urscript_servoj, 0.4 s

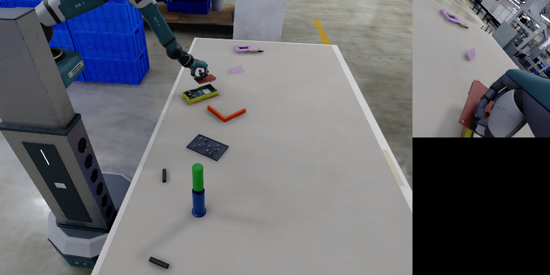R joints 56 63 91 -19 2, 439 -530 821, 10 -10 -99, 53 -84 14, 0, tips 18 40 106, 19 51 108, 7 45 62. Torso joints 710. Base. Camera -834 -731 1551, 74 10 -66, 14 -99 0
servoj([0.9761, 1.1030, 1.5804, -0.3229, 0.0398])
rq_move(255)
set_thumb([0.018, 0.040, 0.106])
set_index([0.019, 0.051, 0.108])
set_middle([0.007, 0.045, 0.062])
set_torso([0.710])
set_base([0.000, 0.000, 0.0000])

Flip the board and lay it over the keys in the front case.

servoj([0.9741, 1.1060, 1.5757, -0.3208, 0.0401])
set_thumb([0.019, 0.048, 0.102])
set_index([0.021, 0.042, 0.103])
set_base([-0.068, 0.000, -0.0025])
